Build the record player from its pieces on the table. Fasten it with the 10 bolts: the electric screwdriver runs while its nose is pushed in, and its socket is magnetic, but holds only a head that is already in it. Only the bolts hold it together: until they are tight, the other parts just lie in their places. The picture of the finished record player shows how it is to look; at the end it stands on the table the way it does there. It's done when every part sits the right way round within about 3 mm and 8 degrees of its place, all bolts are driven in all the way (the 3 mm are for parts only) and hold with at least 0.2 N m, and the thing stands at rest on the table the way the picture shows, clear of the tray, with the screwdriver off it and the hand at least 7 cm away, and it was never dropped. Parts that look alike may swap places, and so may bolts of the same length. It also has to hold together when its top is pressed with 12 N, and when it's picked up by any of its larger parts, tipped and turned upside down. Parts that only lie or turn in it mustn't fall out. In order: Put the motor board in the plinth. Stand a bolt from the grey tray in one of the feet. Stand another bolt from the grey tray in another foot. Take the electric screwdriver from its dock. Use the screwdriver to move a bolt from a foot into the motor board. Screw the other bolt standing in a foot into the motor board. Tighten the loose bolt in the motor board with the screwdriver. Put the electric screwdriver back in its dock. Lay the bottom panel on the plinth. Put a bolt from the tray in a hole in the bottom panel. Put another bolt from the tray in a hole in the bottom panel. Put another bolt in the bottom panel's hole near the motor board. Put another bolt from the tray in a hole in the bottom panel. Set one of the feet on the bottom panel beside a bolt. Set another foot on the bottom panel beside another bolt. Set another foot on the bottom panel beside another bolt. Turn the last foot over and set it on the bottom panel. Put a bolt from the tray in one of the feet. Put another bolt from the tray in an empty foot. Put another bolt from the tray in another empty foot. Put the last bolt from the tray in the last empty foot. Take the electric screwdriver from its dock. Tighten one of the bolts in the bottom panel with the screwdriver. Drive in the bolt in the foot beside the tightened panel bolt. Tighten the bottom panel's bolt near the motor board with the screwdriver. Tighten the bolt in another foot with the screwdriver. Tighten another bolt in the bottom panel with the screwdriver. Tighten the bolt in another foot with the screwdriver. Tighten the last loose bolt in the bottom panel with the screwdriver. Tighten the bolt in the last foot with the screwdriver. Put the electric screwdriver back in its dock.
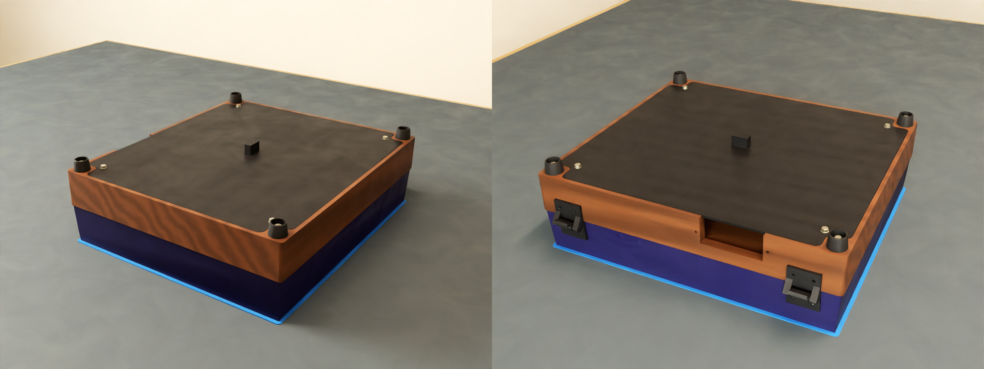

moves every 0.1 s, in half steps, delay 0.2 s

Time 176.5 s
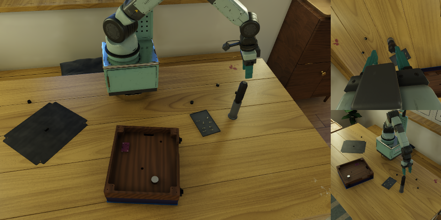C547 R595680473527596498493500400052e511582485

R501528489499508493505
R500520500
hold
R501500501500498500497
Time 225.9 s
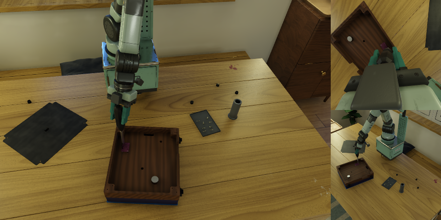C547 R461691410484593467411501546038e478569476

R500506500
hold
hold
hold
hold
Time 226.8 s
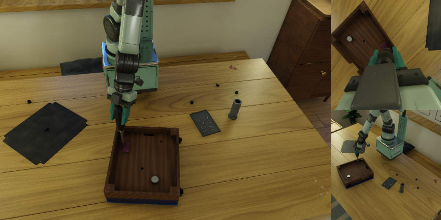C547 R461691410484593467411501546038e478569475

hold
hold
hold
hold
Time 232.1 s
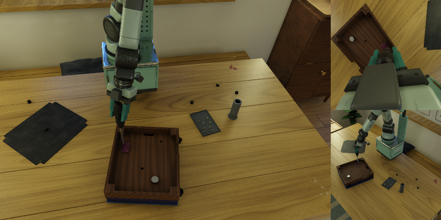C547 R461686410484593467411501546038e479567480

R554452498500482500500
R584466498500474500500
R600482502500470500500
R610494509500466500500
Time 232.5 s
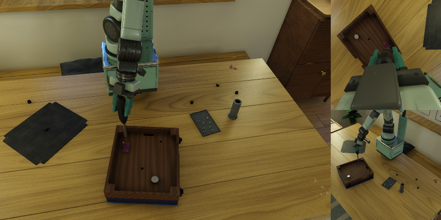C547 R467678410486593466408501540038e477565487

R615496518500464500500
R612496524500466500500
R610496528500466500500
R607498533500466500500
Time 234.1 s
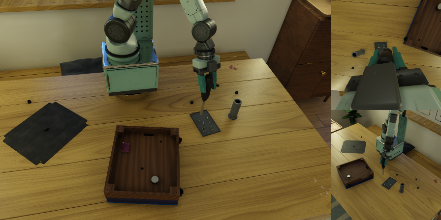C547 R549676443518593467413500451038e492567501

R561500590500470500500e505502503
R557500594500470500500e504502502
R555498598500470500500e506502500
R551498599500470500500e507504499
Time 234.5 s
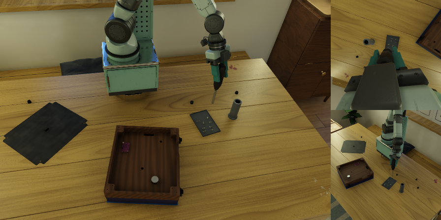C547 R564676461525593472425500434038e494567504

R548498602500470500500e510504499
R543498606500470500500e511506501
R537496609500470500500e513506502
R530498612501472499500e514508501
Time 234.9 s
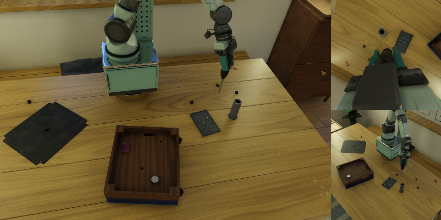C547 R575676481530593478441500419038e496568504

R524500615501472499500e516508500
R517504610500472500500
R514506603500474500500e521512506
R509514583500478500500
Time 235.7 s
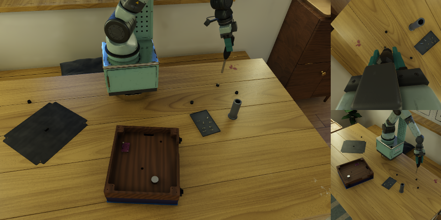C547 R584679521536593490473500404038e504572507

R501526513
R501526510500498500500
R500530506
R499532501
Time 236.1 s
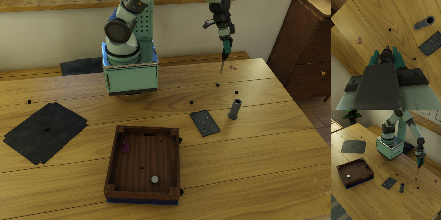C547 R584685526537593492477500403038e507575508

R499532499
R499532499
R499532499
R499530501
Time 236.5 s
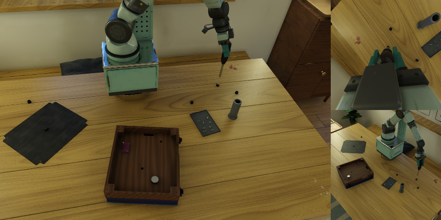C547 R584691526537593491477500403038e511577510

R499526499
R500516500
hold
hold
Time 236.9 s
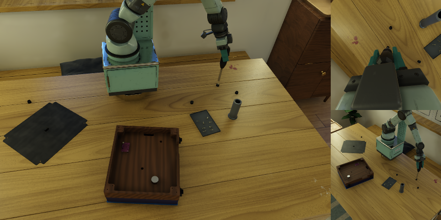C547 R584698526537593491477500403038e515580513

hold
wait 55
R500500500
R501504501
R501506501
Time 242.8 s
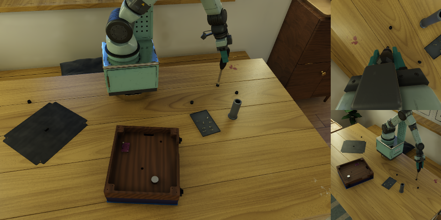C547 R584699526536593491477500403038e515580514

R501508501
R501508501
R500508500
hold
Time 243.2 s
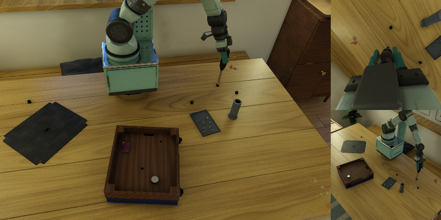C547 R584701526536593491477500403038e516581514

hold
R499498501
hold
hold
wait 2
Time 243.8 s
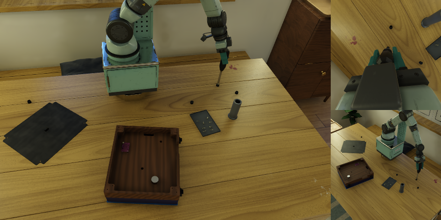C547 R584702526536593491477500403038e517582515

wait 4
R500500500
R501504499501502501500
R501506499
hold
hold
hold
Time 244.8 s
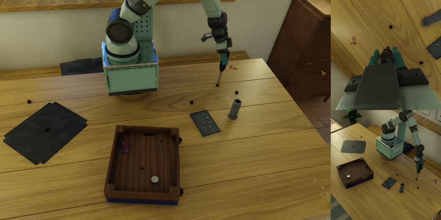C547 R585703526536593492476500403038e518583515

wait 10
R501500501
hold
R500500500
hold
hold
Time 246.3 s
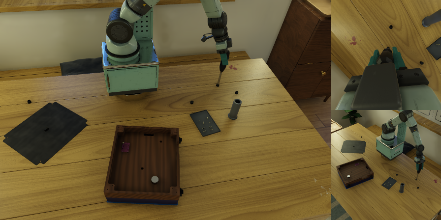C547 R585703526536593492476500403038e518583515

hold
hold
hold
hold
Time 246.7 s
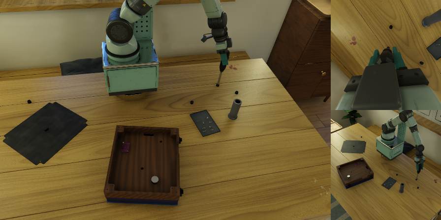C547 R585703526536593492476501403038e518583515

hold
hold
hold
R500500500e497498521
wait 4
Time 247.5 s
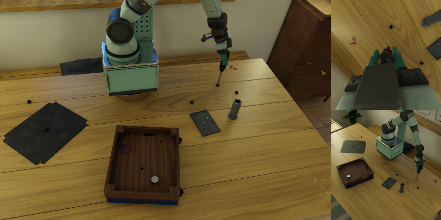C547 R585703526536593492476501403038e517583517

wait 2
R499500499500506500500
R499498499500516500500
R499498499499522501500
R500498500499522501500
R500498497500522500500
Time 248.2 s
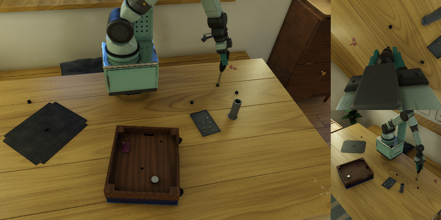C547 R585703526535593490472501404038e517583518

R499500499500524497500
R499500499499524499500
R499500499500522500500
R500500497500522500500
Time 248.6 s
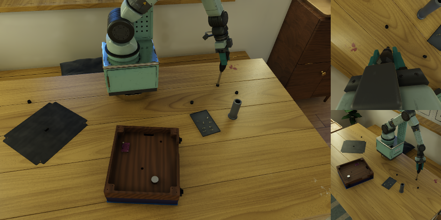C547 R584703526533593484456500410038e518583522

R500498497500522500500
R500498500500524500500
R499500499500524500500
R500500500500516500500
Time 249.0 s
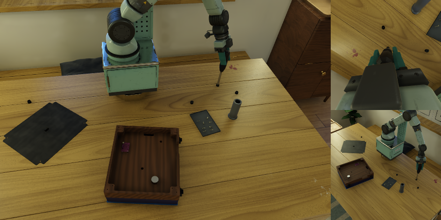C547 R584703525530593479443500418038e518584525

hold
hold
hold
hold
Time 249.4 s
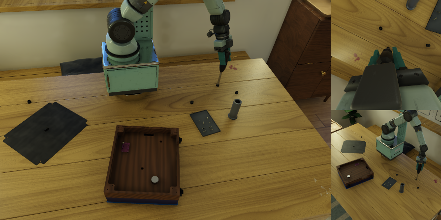C547 R584703525527593476433500425038e519585526

Re493498522
hold
hold
hold
hold
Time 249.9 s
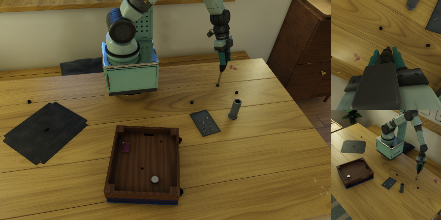C547 R584703525527593476434500425038e518585529

hold
hold
hold
hold
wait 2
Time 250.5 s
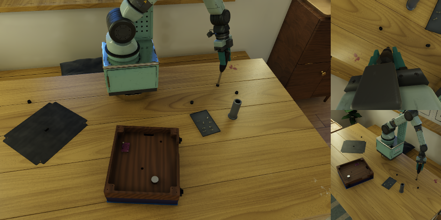C547 R584703525527593476434500425038e518585529

hold
hold
hold
hold
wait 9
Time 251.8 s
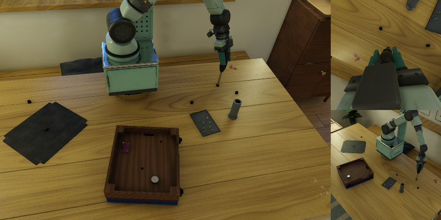C547 R584703525527593476434500425038e518585529

hold
hold
hold
hold
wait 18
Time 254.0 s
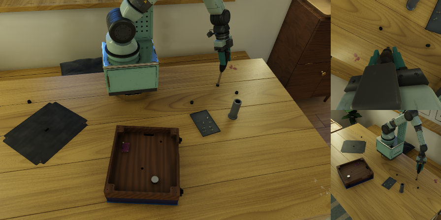C547 R584703525527593476434500425038e518585529

hold
Re501498492
Re504498478
Re508500464
Re510500459
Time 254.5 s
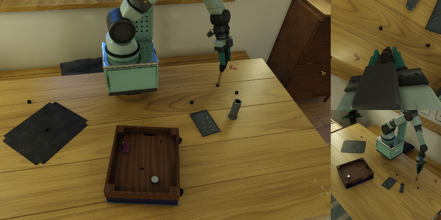C547 R584703525527593476434500425038e518585529

Re510502457
R499494501e508502458
R500480500
R500460500
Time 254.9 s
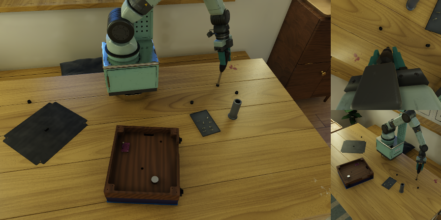C547 R584703525527593476434500425038e520585521

R503432500
R504410499
R504400489500504500500e454460469
R501400477500506500500e456466459
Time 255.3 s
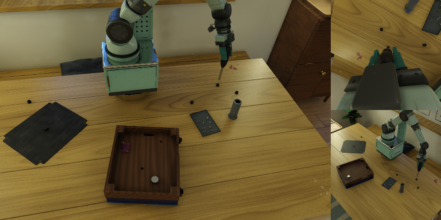C547 R584693525527593476434500425038e517582516

R499414453500512500500
R496430429501516499500
R491454406500522500500
R488472396499524499500
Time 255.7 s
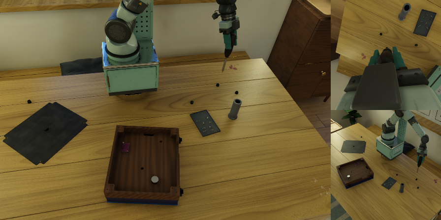C547 R584675518526593474429500429038e508575509

R483486390499526499500
R477494392500526500500
R473496391499526501500
R471494392500526500500
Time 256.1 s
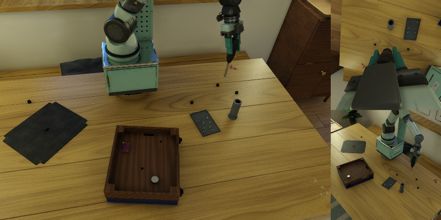C547 R581670497522593471418501442038e502571503

R465494392500526500500
R458496398500526500500
R453498402497526500500
R452496406499526499500
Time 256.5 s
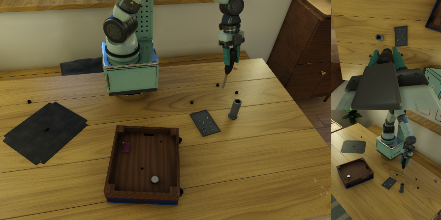C547 R575669475516593467409500458038e498570497

R447496408500526500500
R443496409500526500500
R436496407499526501500
R435496411499526501500
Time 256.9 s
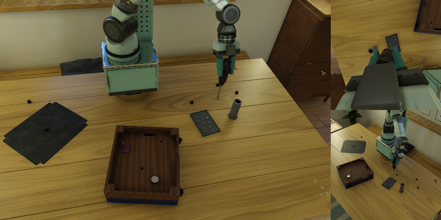C547 R564669456509593465403501476038e493569493

R427496412500526500500
R424496420500526500500
R420496424500528500500
R419498427499528501500
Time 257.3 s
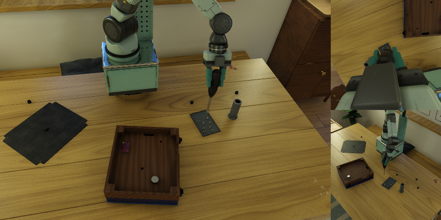C547 R550669438503593463400501494038e489568489

R418500431500528500500
R417498437500526500500
R412498439500526500500
R409498442499526501500
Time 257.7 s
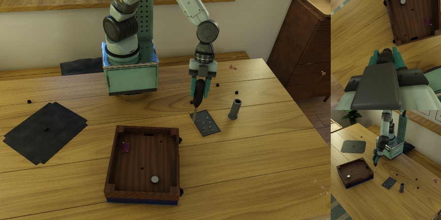C547 R533669423495593464401501514038e484567486

R400498447499528501500
R399498456500528500500
R393500458500530500500
R396500464500528500500
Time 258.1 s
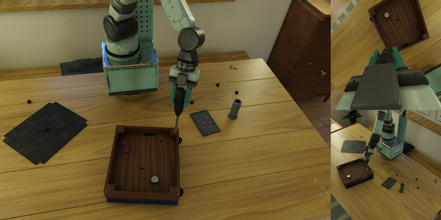C547 R513669411488593465406500533038e479566483

R394498468500528500500
R397498474500528500500
R395498478499528501500
R398498484499526501500
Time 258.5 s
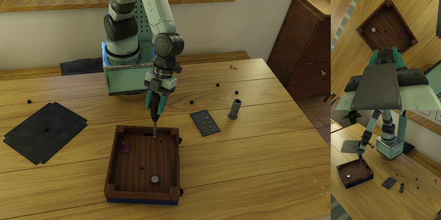C547 R492669404482593468414501551038e474565482

R413504492500522500500
R435514496500518500500
R458522497500512500500
R472526498501508501500
